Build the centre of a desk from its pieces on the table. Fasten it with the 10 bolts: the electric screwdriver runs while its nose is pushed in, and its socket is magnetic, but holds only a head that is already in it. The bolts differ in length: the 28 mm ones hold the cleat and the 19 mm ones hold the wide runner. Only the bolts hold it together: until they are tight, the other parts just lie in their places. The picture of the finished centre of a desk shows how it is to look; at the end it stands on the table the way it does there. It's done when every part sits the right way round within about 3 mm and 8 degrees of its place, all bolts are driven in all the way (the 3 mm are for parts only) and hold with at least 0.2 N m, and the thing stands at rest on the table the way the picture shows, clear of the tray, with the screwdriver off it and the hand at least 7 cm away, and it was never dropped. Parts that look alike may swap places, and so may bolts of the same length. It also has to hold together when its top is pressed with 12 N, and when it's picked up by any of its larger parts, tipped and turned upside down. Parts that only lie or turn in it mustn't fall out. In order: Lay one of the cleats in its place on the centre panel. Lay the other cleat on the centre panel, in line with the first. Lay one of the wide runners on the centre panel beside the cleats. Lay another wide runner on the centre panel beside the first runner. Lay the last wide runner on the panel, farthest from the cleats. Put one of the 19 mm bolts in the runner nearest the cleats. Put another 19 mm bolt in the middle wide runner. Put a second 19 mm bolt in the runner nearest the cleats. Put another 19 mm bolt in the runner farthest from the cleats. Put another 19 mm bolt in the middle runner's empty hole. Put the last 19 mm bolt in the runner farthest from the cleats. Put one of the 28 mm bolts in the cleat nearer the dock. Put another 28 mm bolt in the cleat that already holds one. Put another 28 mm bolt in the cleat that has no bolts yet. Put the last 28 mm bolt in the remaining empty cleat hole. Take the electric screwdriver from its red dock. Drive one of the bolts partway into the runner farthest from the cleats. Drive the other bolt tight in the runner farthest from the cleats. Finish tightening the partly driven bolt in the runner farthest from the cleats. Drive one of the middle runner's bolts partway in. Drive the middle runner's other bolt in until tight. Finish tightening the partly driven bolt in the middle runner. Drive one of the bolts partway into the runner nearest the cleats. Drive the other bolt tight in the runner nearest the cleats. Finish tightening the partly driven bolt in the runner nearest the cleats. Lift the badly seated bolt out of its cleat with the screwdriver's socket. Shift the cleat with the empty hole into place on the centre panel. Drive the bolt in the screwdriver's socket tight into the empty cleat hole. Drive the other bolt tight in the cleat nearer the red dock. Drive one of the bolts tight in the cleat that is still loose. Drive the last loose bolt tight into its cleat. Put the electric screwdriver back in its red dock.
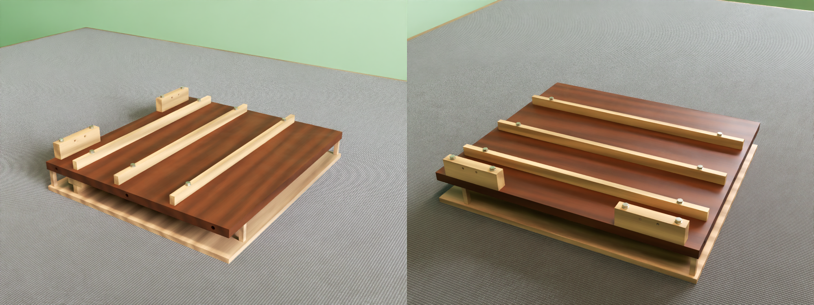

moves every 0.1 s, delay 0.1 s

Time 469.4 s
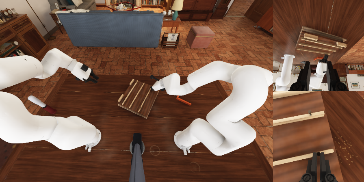C554 R537683391458584535563499578005e602567313 L423639377564577498503500600030e404560278

hold
hold
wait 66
R500500500500500500511
hold
